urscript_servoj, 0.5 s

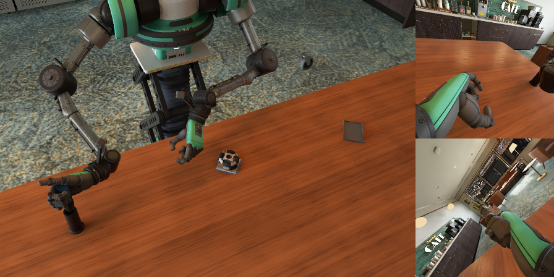R joints 27 56 -45 84 141 82 18, 551 -553 951, 91 -41 5, -41 -91 8, 0, tips 65 95 80, 22 42 75, 5 41 74, -11 38 72, -29 49 76. L joints 43 16 -71 100 14 -48 93, 438 -182 871, -5 -71 -71, -100 6 1, 25, tips 17 -19 106, 17 -75 108, 7 -44 74, -10 -40 66, -22 -39 60. Torso joints 280. Base. Camera 1259 -472 1810, -64 32 -70, 44 90 2
servoj([0.4646, 0.9850, -0.7802, 1.4703, 2.4562, 1.4364, 0.3223]) # right
rq_move(255) # right
set_thumb([0.065, 0.095, 0.080]) # right
set_index([0.022, 0.042, 0.075]) # right
set_middle([0.005, 0.041, 0.074]) # right
set_ring([-0.011, 0.038, 0.072]) # right
set_little([-0.029, 0.049, 0.076]) # right
servoj([0.7508, 0.2867, -1.2333, 1.7453, 0.2400, -0.8325, 1.6221]) # left
rq_move(190) # left
set_thumb([0.017, -0.019, 0.106]) # left
set_index([0.017, -0.075, 0.108]) # left
set_middle([0.007, -0.044, 0.074]) # left
set_ring([-0.010, -0.040, 0.066]) # left
set_little([-0.022, -0.039, 0.060]) # left
set_torso([0.280])
set_base([0.000, 0.000, 0.0000])

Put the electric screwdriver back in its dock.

servoj([0.4635, 0.9710, -0.7833, 1.4469, 2.4476, 1.4271, 0.3316]) # right
set_thumb([0.064, 0.096, 0.080]) # right
set_index([0.022, 0.042, 0.072]) # right
set_middle([0.005, 0.042, 0.069]) # right
set_ring([-0.011, 0.039, 0.068]) # right
set_little([-0.029, 0.049, 0.075]) # right
servoj([0.7503, 0.2876, -1.2330, 1.7466, 0.2398, -0.8326, 1.6226]) # left
rq_move(189) # left
set_index([0.017, -0.075, 0.107]) # left
set_ring([-0.010, -0.040, 0.065]) # left
set_little([-0.021, -0.039, 0.059]) # left
